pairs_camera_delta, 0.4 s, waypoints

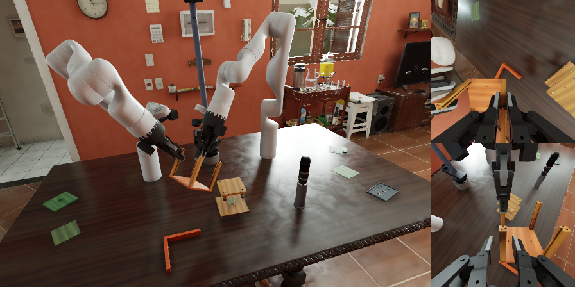R -127 33 731, 45 54 71, 71 27 -65, 31. L -51 36 816, -36 93 0, 60 24 76, 10. Camera 665, -5 -90 -43

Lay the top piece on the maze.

R: position x=-32 y=-25 z=-27 rotation rx=-3.0 ry=-1.0 rz=-0.9 | L: position x=+0 y=+0 z=+0 rotation rx=-0.2 ry=+0.0 rz=+0.1 grip=-10
